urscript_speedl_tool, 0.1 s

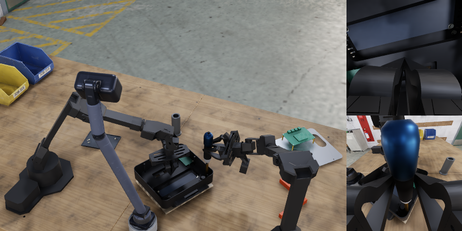R 105 1094 1162, -89 33 32, 34 -1 94, 29. L -33 1237 1180, 0 100 1, -94 0 -34, 0. Camera 1282, -1 63 78, 100 2 0

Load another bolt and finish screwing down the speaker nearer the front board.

speedl(in_tool([0.062, 0.010, -0.017, -0.05, 0.07, -0.05]), a=5) # right
rq_move(161) # right
speedl(in_tool([0.000, 0.000, 0.000, 0.00, 0.00, 0.00]), a=5) # left
rq_move(255) # left
